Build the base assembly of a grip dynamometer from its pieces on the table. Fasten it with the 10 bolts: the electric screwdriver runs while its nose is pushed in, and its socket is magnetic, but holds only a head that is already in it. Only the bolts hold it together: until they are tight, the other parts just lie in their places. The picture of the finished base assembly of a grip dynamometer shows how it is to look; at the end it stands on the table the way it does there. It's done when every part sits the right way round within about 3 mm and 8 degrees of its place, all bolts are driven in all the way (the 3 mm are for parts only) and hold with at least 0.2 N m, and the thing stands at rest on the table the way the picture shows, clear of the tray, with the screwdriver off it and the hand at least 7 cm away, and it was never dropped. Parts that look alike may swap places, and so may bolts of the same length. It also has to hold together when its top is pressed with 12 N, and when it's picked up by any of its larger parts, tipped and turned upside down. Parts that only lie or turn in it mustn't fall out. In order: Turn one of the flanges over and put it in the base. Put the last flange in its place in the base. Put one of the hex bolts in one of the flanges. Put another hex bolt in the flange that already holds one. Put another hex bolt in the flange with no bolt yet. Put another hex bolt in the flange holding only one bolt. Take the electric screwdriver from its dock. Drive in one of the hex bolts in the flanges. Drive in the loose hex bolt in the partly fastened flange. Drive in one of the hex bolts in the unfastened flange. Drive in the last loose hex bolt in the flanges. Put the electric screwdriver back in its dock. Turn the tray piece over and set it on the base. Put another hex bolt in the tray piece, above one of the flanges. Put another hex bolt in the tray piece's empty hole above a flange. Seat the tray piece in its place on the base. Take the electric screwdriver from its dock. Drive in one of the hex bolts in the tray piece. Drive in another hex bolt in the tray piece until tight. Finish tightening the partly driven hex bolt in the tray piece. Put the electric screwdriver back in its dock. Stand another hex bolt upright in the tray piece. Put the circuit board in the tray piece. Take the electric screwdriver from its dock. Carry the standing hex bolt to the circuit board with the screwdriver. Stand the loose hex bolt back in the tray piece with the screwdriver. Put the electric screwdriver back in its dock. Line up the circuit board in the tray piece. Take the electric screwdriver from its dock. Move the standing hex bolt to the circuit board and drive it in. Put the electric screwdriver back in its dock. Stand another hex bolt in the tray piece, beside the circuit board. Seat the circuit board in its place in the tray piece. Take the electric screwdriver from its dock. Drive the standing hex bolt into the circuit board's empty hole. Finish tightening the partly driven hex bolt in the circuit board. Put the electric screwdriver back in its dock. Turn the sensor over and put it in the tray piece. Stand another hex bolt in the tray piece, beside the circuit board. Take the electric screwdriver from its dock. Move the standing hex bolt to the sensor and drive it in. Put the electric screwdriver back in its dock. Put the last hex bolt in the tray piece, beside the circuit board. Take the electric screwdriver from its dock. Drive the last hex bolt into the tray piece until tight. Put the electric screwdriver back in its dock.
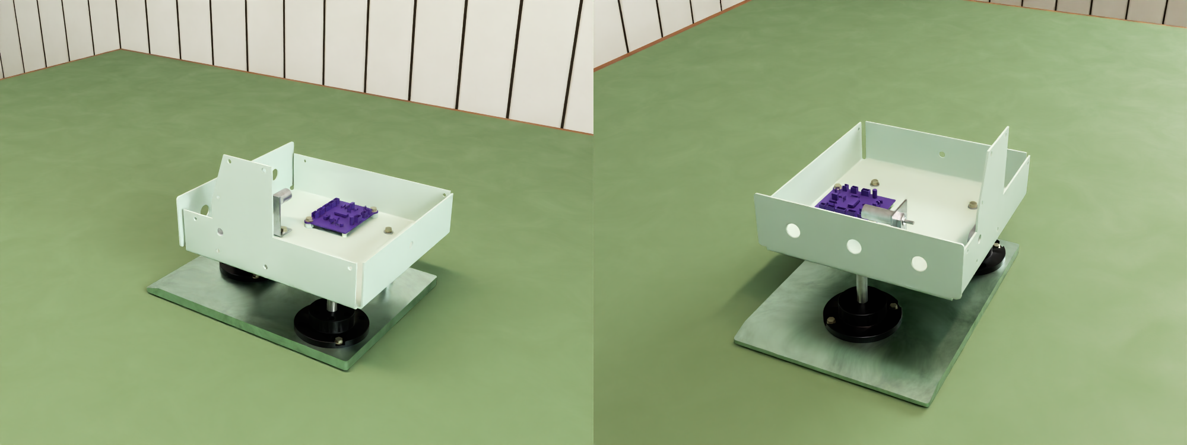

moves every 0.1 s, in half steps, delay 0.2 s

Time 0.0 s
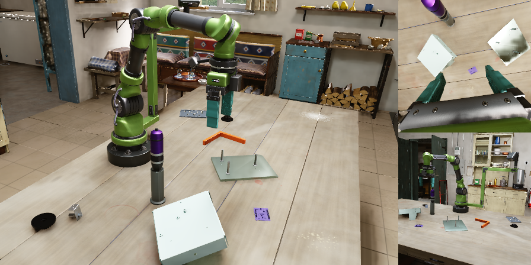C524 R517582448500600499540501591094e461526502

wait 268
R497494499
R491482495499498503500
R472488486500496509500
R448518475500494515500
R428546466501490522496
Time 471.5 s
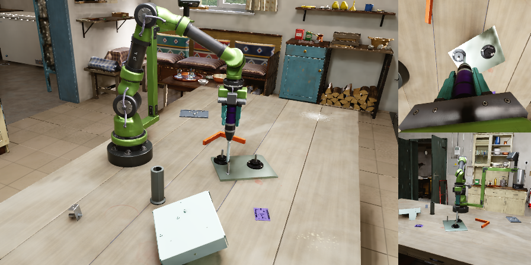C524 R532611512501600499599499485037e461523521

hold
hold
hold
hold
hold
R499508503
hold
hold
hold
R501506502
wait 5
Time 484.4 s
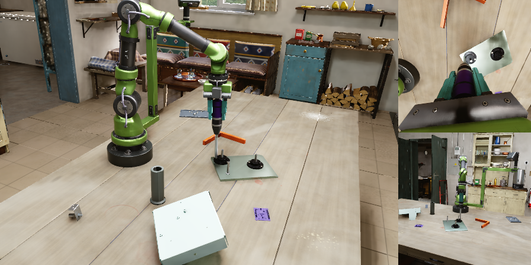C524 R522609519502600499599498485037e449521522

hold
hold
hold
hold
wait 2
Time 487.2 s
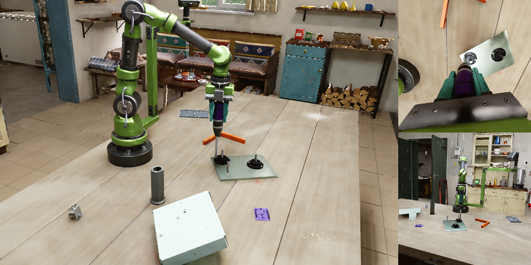C524 R522611519501600500599499485037e451521522

hold
R499510498
hold
hold
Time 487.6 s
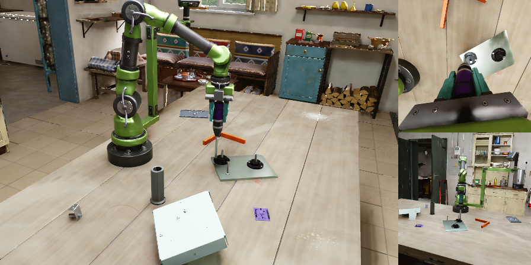C524 R522611519501600500599499485037e451521522

hold
hold
hold
hold
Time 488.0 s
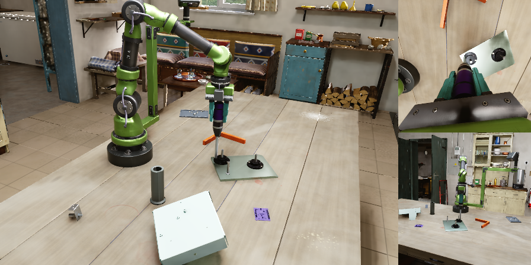C524 R522611519501600500599499485037e451521522

R499510498
hold
hold
hold
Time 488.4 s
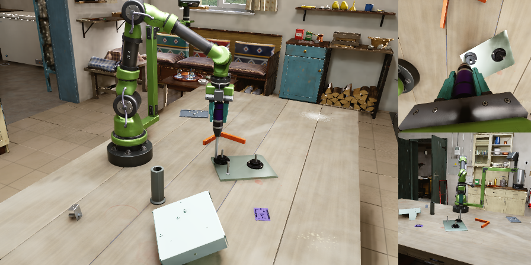C524 R522611519501600500599499485037e451521522

hold
hold
hold
hold
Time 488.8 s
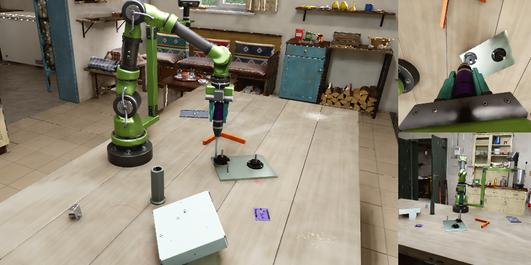C524 R522611519501600500599499485037e451521522

R497510499
hold
hold
hold
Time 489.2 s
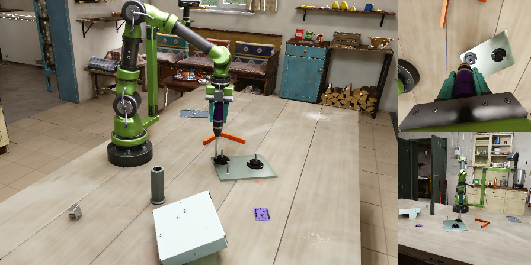C524 R522611519501600500599499486037e451521522

hold
hold
hold
hold
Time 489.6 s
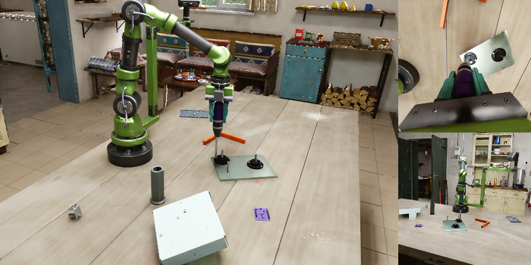C524 R522611519501600500599499485037e451521522

hold
hold
hold
hold
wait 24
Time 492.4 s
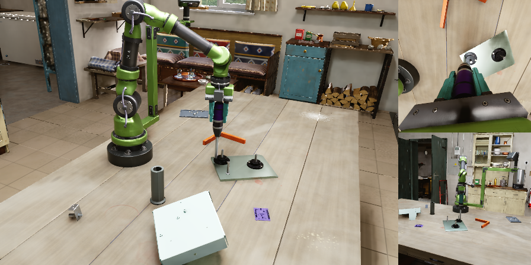C524 R522611519501600500599499485037e451521522

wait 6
R499502498
R497482499
R492464491497504499500
R484450463497514499500
R475446437500522500500
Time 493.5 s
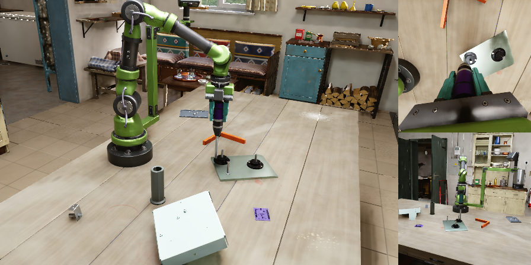C524 R521608518502600499599498484037e448521522

R466452417503530501500
R458458409500534500500
R454464409500534500500
R451464412500534500500
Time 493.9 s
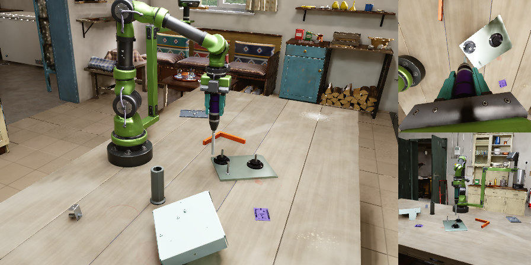C524 R516599504501600499595499468037e441521521

R450462415500534500500
R446462416498536501500e491500508
R443460418499536503500
R438458418501534502500
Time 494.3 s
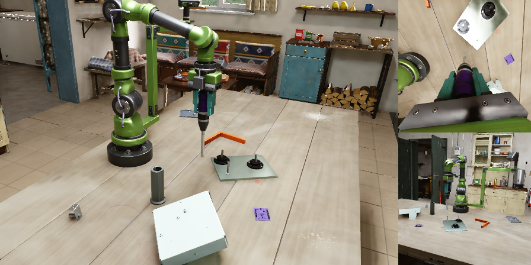C524 R504590484501600499582498442037e436521522

R434458422500534500500
R430462424500534500500
R428466429500536500500
R430472434500534500500
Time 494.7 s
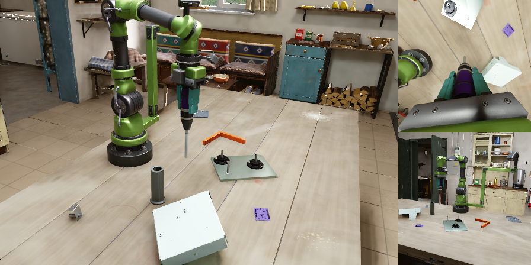C524 R491583469500600499566499425037e435521523

R433482442498530501500
R448496455498522501500
R473514479500512500500
R493522494
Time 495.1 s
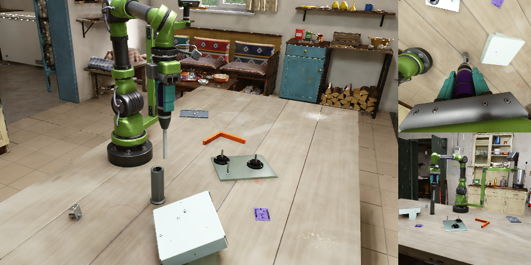C524 R477578455500600499547499412037e436521522

R500514500
hold
hold
hold
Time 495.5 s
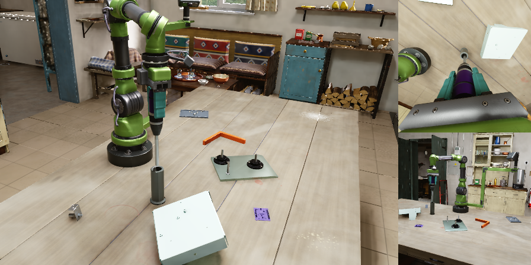C524 R475582454500600499544499410037e436521522

R501498502501500502500
hold
R500498500
hold
R500512500
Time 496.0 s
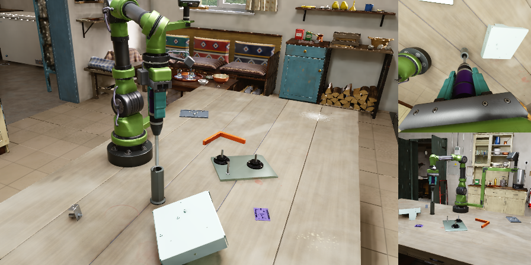C524 R475582454500600500545500410037e436521522

R498530501
R498552501
R500566500
R503576501
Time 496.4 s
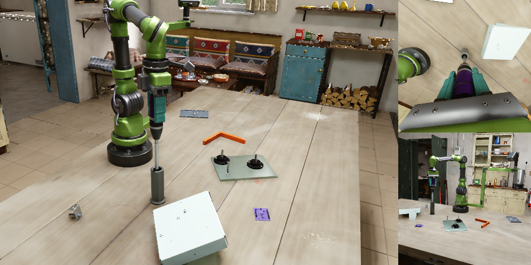C524 R474588454500600499545500410037e437521521

R503578501
R503570501
R501558502
R499544503
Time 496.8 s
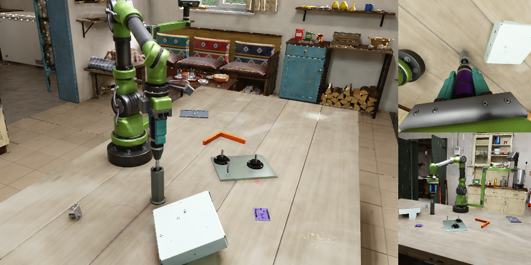C524 R475606454500600500545500410037e441521519

R499530503
R500516500
hold
hold
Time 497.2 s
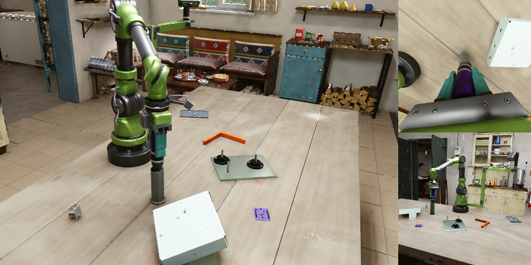C524 R475612454499600499544499410037e443521517

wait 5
R502500504502500499514
R502502504502500499513
hold
hold
hold
hold
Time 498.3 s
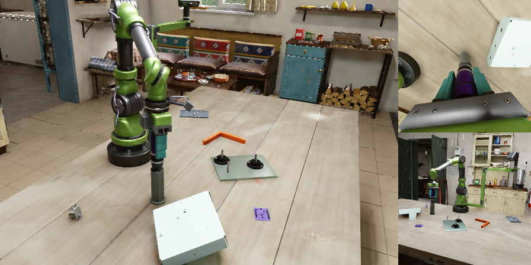C524 R475612455499600499544500410050e443521517

R500500500500500500512
R500490500
R499474498
R499454498
R498440501
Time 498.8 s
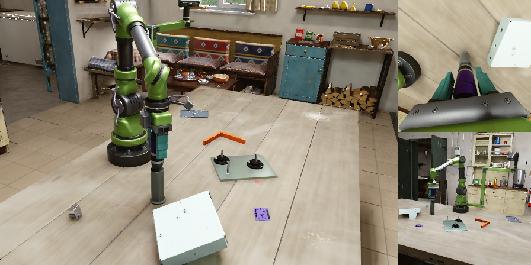C524 R475609454499600499544500410062e442521518

R501434502
R503436501
R502446499
R500460500
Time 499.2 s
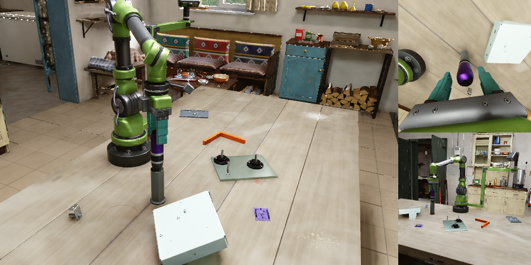C524 R475597455499600499544500410062e438521521

R500476500
hold
hold
hold
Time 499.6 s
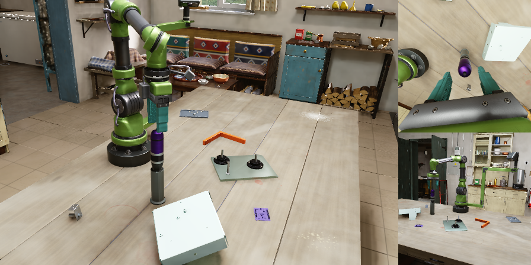C524 R475591454499600499544500410062e437521521

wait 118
R499498498500500500503
R501484497
R504468494501502497488
R515456474503504492500
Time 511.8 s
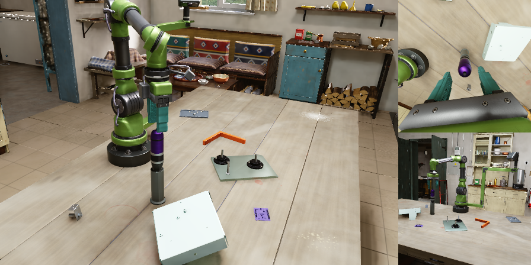C524 R475591454499600499544500410062e437521521

R524452450506510489472
R533458431509514485500
R537470419510516483468
R540492415509516481500
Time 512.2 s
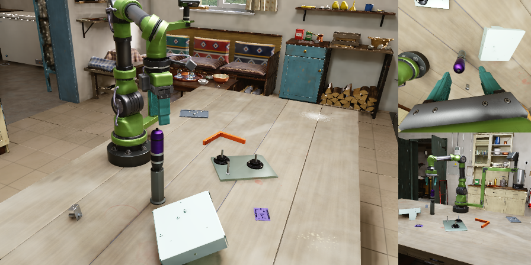C524 R479581447505600502540500408053e445521514

R539518418509514481496
R530550433509512485500
R521580452504510489500
R515596463503508492500
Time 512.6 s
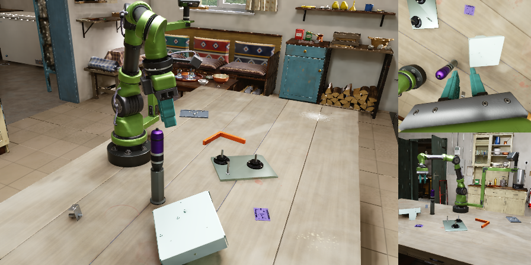C524 R486581430519598509530503405027e458526499

R513600470504506494500
R510598474502504495500
R509596476502504495500
R508590477502504495500
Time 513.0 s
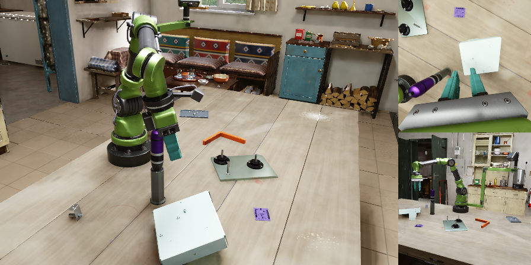C524 R490601422524596511525505403027e463531490

R508580477502504495500
R508560488
R509540496
R507520501
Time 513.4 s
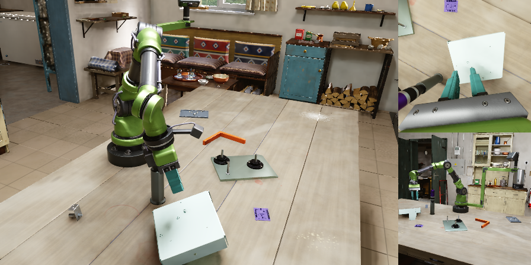C524 R492620418528595513523506403027e467537482

R503508501
hold
hold
hold
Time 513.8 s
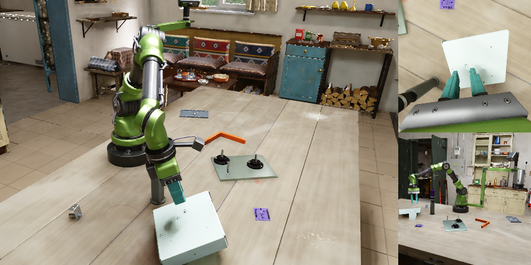C524 R492623418528595512523506403027e468538482

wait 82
R504508500500502500496
R510522498
R514534498500500500493
R514538503500500500504
